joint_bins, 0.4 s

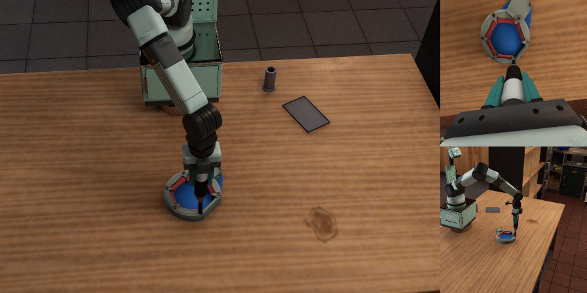R joints 22 50 41 96 -41 50 36, 516 18 186, 0 0 -100, -1 100 0, 36. Camera 1486 -98 1429, -65 11 -75, 12 99 4

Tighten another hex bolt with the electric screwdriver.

100 123 114 123 119 142 149 70
